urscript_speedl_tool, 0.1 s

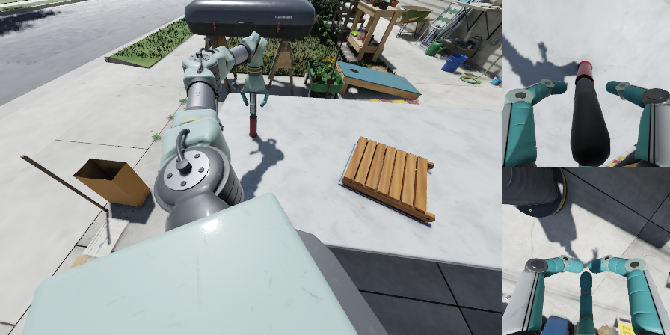R 513 323 -210, 0 100 0, 98 0 -21, 10, tips 0 -13 133, 11 6 133, -11 6 133. L 12 432 728, -1 100 0, -80 0 61, 65, tips 0 41 142, 35 -20 142, -35 -20 142. Base. Head 67 50. Camera 1355, 0 77 64, 100 0 0

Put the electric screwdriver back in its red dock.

speedl(in_tool([0.000, 0.000, 0.000, 0.00, 0.00, 0.00]), a=5) # right
rq_move(237) # right
set_thumb([0.000, 0.000, 0.000]) # right
set_index([0.000, 0.000, 0.000]) # right
set_middle([0.000, 0.000, 0.000]) # right
speedl(in_tool([0.008, 0.000, -0.011, 0.00, 0.00, 0.00]), a=5) # left
rq_move(141) # left
set_thumb([0.000, 0.000, 0.000]) # left
set_index([0.000, 0.000, 0.000]) # left
set_middle([0.000, 0.000, 0.000]) # left
set_base([0.000, 0.000, 0.00])
set_head([0.00, 0.00])
